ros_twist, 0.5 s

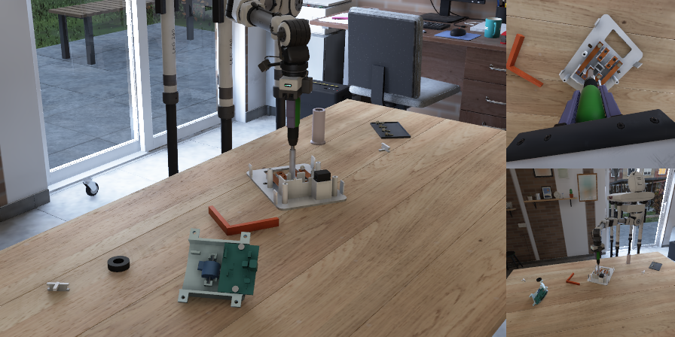R 656 -529 197, 1 0 -100, -35 94 0, 35. Base. Camera 1671 -1985 779, -57 73 -37, 79 62 0

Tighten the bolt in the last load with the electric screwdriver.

twist: {linear: {x: -0.001, y: 0.001, z: -0.016}, angular: {x: 0.00, y: 0.00, z: 0.00}}
gripper: {position: 0.025}
cmd_vel: {linear: {x: 0.000, y: 0.000}, angular: {z: 0.000}}
